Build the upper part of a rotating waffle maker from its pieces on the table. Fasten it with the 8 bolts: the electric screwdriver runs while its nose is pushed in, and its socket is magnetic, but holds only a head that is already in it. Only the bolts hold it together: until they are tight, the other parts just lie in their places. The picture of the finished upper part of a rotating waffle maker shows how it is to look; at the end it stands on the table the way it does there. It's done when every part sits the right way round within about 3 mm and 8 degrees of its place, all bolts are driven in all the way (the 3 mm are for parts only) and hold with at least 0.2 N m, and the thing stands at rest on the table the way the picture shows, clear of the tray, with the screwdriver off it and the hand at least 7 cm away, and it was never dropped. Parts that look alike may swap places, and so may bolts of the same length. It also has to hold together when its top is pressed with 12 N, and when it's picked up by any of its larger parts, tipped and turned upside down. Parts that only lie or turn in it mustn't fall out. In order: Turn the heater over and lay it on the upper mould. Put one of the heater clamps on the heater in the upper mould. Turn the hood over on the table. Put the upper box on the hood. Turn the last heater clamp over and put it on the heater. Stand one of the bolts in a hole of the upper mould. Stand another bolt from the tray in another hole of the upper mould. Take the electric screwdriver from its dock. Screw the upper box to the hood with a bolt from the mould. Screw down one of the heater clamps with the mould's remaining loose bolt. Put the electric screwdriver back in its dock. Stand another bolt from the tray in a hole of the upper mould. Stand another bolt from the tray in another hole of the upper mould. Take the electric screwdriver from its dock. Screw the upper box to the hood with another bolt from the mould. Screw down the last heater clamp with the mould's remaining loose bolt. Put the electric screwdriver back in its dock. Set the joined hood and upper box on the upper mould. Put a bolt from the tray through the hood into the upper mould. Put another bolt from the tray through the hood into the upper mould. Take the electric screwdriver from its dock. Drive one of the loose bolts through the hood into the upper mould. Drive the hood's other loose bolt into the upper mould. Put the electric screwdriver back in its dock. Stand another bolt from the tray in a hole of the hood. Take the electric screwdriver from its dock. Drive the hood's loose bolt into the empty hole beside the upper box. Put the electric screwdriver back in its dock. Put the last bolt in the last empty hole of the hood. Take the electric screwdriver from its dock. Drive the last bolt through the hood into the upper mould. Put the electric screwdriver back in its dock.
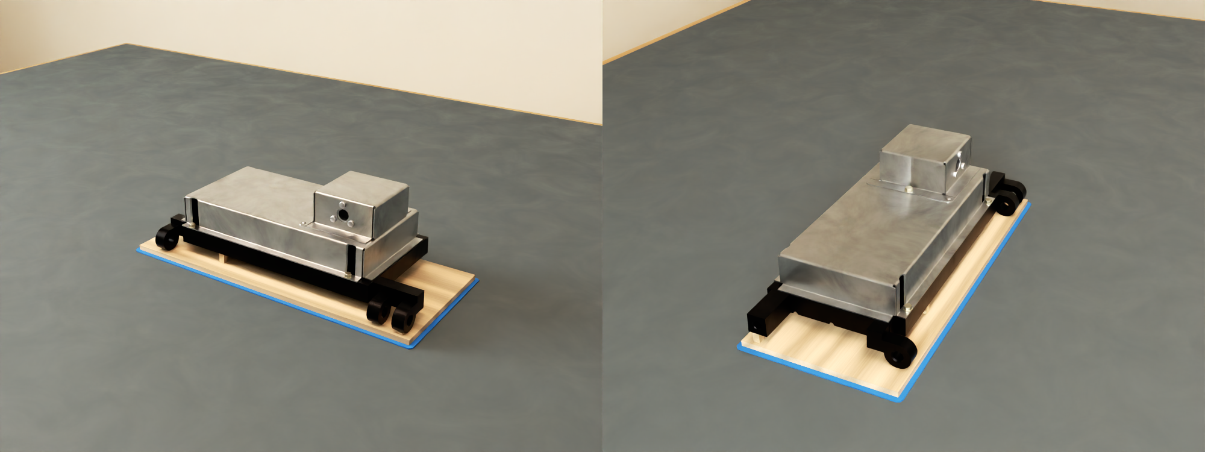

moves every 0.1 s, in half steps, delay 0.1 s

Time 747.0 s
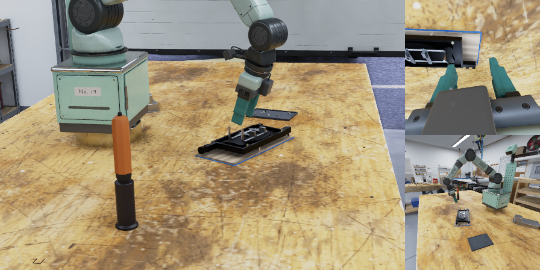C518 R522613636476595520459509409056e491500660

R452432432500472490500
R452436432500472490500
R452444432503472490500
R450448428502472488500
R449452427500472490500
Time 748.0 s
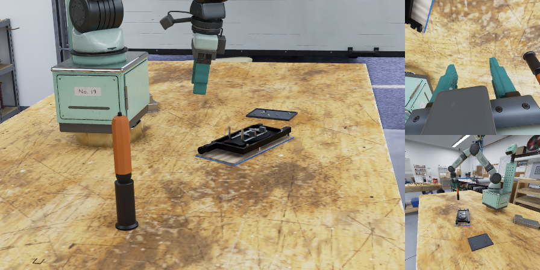C518 R493586596487599511514513402056e464485648

R441476415498472490500
R444478417498472490500
R441482418496472492500
R436486417496470492500
R438490418496470492500
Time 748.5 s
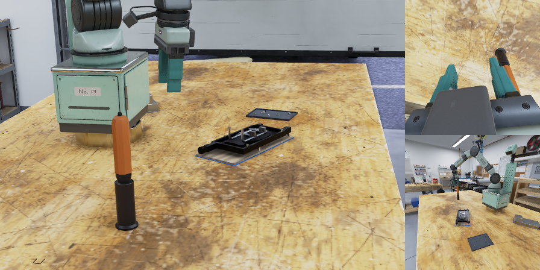C518 R478581576492600506538509408056e453487639

R441492415496472492500
R442496416496472492500
R441500415495472493500
R444508423495474493500
R454518439495478493500
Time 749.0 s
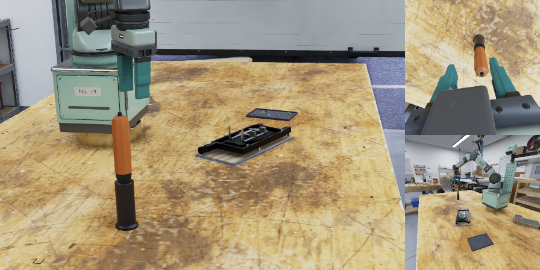C518 R463581554498600502560503420056e443495628

R471522460495486496500
R483520476497492497500
R495512491
R500506497500498500500
hold
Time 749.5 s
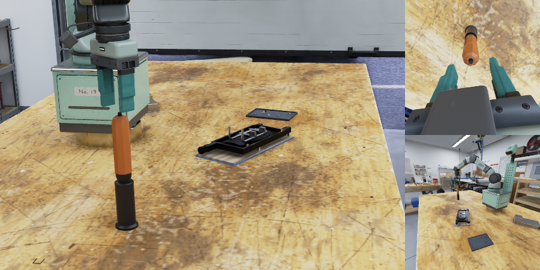C518 R458585548500600500566500425056e440499623

hold
hold
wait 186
R500506503
R501514506
R502526507
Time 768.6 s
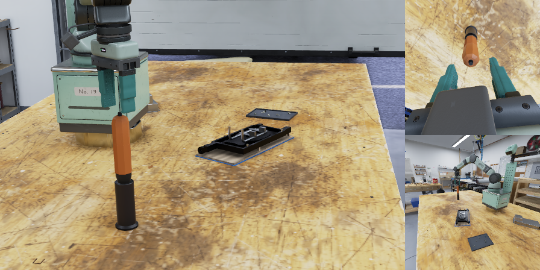C518 R458587549500600500566500425056e440499624

R501536508499500502500
R499544504
R499548502
R498550499
R500544500
